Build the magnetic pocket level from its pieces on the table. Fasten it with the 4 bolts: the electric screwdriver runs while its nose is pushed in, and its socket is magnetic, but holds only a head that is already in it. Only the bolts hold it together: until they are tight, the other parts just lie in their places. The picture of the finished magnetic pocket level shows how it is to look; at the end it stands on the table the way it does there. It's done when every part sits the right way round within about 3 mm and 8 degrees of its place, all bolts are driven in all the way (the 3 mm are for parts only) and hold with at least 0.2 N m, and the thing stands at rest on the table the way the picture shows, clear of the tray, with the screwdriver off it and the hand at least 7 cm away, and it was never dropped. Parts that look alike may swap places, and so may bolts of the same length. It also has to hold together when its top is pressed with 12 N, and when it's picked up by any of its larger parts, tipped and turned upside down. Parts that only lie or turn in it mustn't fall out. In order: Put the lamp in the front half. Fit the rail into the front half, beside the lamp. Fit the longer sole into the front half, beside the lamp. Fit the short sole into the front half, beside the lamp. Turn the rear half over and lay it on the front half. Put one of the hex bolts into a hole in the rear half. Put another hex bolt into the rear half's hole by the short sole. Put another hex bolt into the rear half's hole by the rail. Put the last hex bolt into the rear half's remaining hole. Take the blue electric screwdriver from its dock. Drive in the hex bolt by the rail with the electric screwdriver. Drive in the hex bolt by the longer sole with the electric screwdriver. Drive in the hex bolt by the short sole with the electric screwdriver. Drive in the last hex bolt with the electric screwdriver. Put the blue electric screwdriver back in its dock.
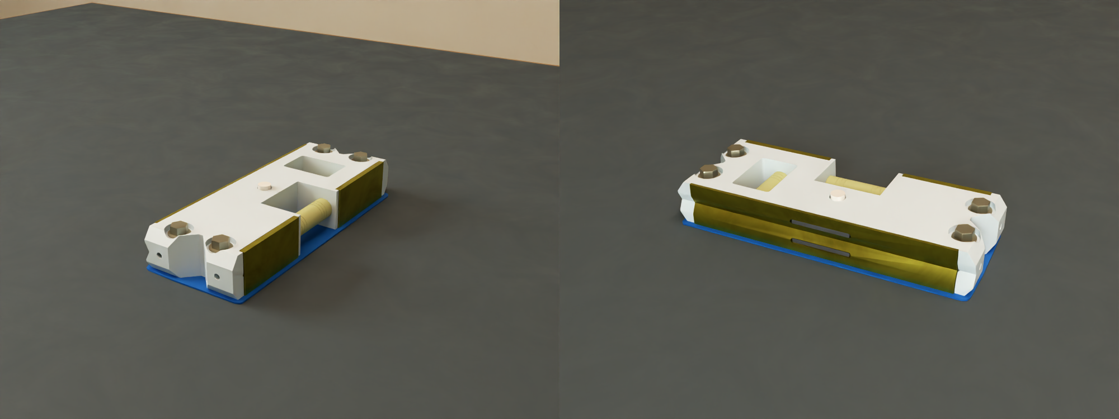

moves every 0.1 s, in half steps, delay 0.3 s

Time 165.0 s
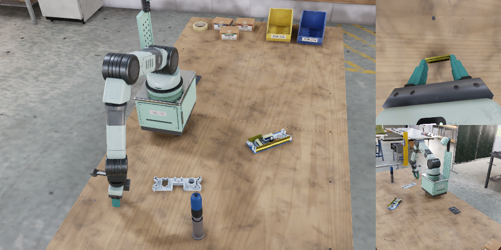C540 R417789483476595518507483598056e446662511

R502504497496496539500
R501502494494494538500
R501502494495494536500
R501504491494496538500
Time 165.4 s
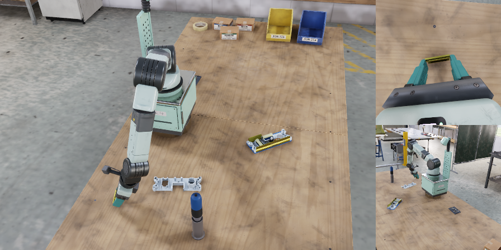C540 R418789483449585515508487599056e471669507

R500504488492496537500
R500502488492494537500
R502502489493494535500
R503508490494496522500
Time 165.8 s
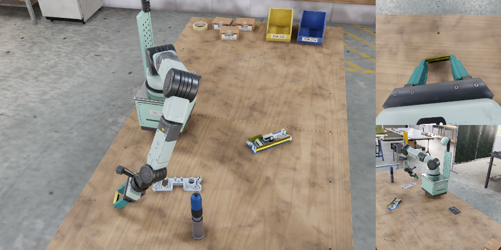C540 R418790482430571510508493599056e488679507

R503512495497498510500
R502508497
hold
hold
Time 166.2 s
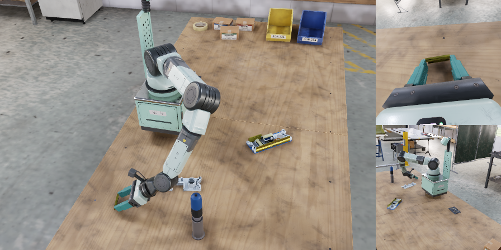C540 R418791479415553504505500600056e503693510

hold
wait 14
R500500500502500501507
R500502500
R500504500
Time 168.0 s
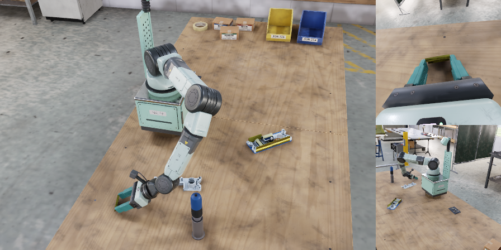C540 R418792479415552503504501600056e504695510

R500506500
R500506500
R500506500
R500504500
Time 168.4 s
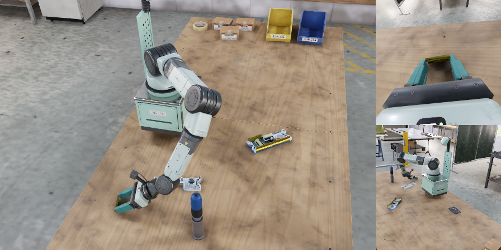C540 R418792479414552504504500600057e503696510

R500500500
hold
hold
hold
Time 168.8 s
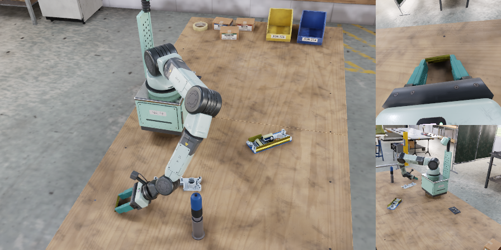C540 R418793479414551504504500600057e504697510

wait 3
R502500501500500493500
R506502501499500486500
R508502502500500477500
R509504501499500469500
R507504500499500467500
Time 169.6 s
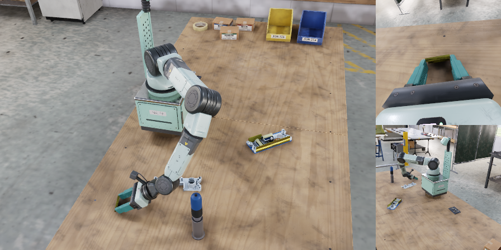C540 R419793479415553504504500600057e503695510

R509504501498500464500
R509504501498502464500
R509504501500502465500
R507504500501500463500
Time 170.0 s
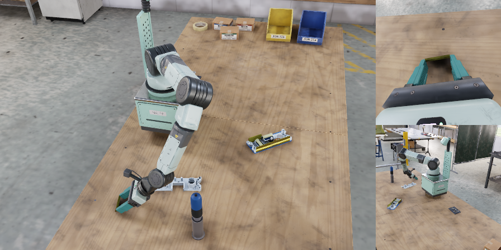C540 R420793479430571503504500600057e491680507

R505502499499500462500
R504500500498500464500
R504500500500500465500
R503500499499500469500
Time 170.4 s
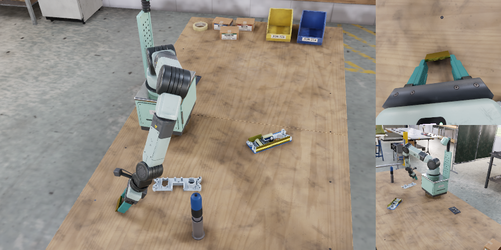C540 R422794479451587503504500600057e471668507

R500498500499500478500
R498498499500500488500
R498500499500500496500
hold
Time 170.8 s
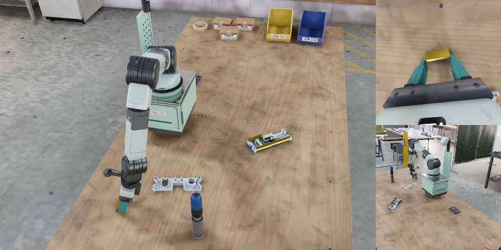C540 R423793479472596501504500600057e450662510

hold
hold
hold
hold
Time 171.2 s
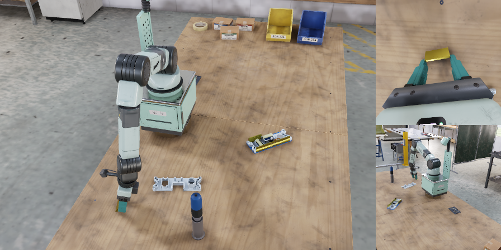C540 R423793479476597501504500600057e448662511

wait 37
R500500500500500500490
R502492501
R503482502
R518472506501502498500
R537468512501506498500
R565470519501510498500
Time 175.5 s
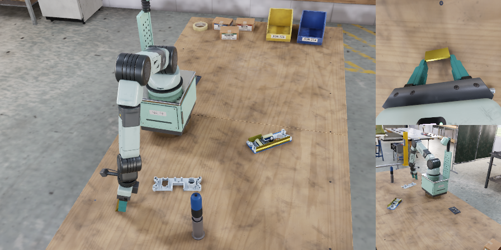C540 R423792479476597501504500600057e448661511

R588476524499514497500
R602478527500514496500
R606478529500514496500
R607480528502516497500
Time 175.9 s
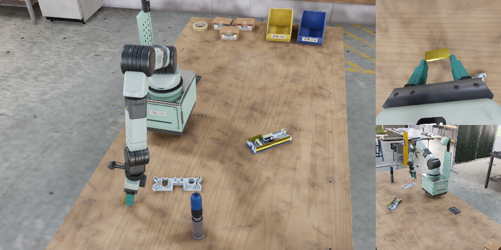C540 R434786482477597503510500600057e453655514

R604484524502516497500
R603486526500516496500
R604486528499518495500
R604486528499518495500
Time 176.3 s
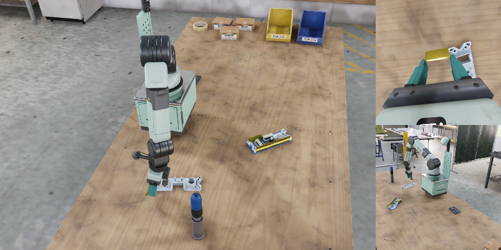C540 R456781488480598505521499598056e467649517

R600488526499518495500
R601488522499518495500
R603490521499518495500
R605494527496518495500
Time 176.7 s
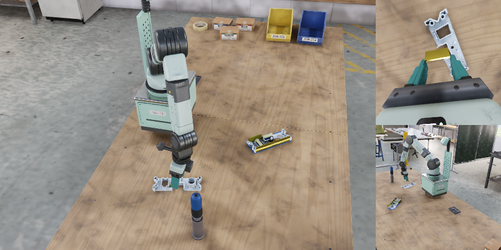C540 R479778494484598506534499594056e479646521

R604496533494518494500
R599498541494520494500
R589498545494520494500
R592498549492518493500
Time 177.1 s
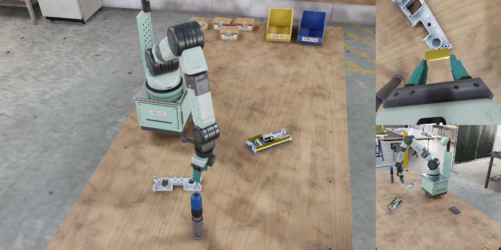C540 R504776501489599505548501588056e495644528

R595500551492518493500
R590500557492518493500
R587500565491520492500
R580502570489520491500
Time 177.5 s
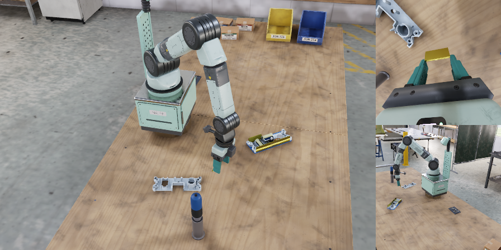C540 R522776509493600502559503581056e504643535

R578504576487520490500
R576504577487518490500
R577504578489518491500
R579502579489518491500
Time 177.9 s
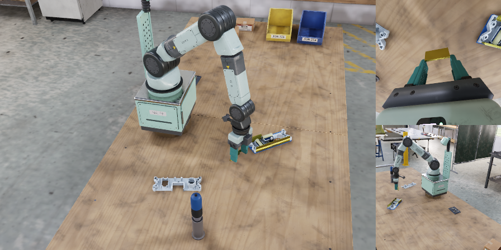C540 R540777524499600495571505571056e518643548

R578502576487518490500
R578504573487516490500
R575506574487516490500
R574504571488516488500
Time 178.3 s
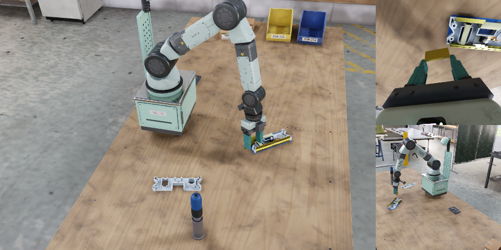C540 R557777541504599486580505560056e530644568

R575506574488514488500
R574506571488514488500
R574508571488516488500
R559514558492512490500
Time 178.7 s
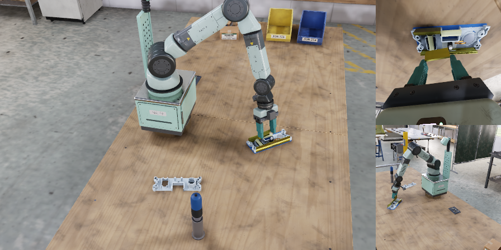C540 R574778557509596476587504549056e538649594

R539524541494506494500
R518528524498504496500
R504524509
R499516502
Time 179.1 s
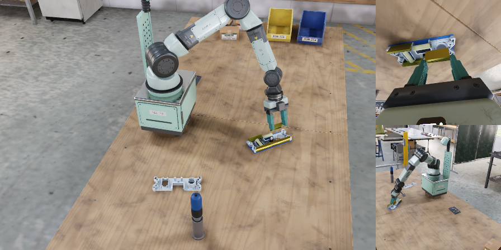C540 R588781570513594467592501540056e540659617

hold
hold
hold
hold
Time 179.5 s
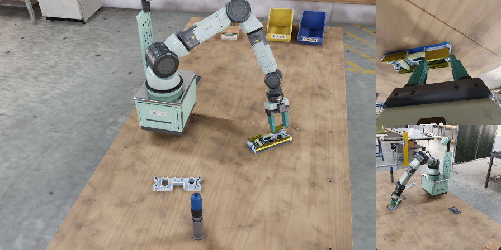C540 R589785573514593467592500539056e542665621

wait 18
R500500500501500498500
R499500502502500497500
R499498502502500492500
R499498502503500490500
R497502501504500493500
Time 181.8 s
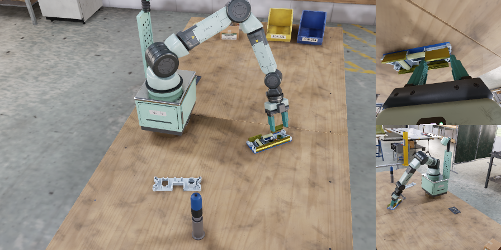C540 R589785573515593467592499539056e542664620

R499506502
R498506499
R497504498
R497502498499500502500
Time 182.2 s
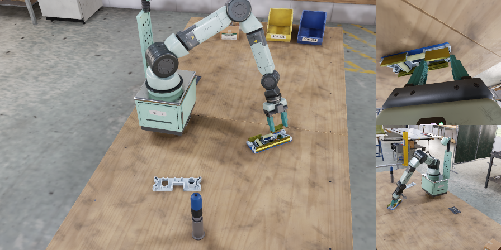C540 R588786573520593469592493539056e542662617

R500502500497500505500
R502502501496500507500
R502502501495500509500
R502504501
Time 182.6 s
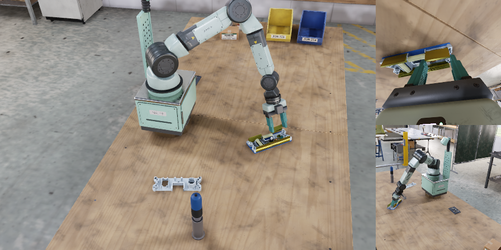C540 R588786572519593469592494539056e542662617

R502506501498500503500
R500506500
hold
hold
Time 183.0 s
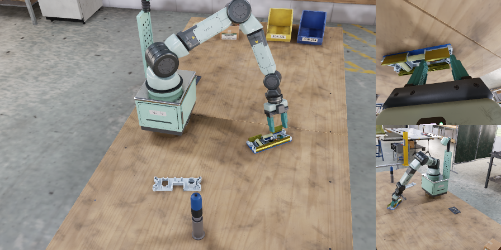C540 R588787573514593466592500539056e542665621

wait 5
R500502500
R500504500
R500506500
R499506502
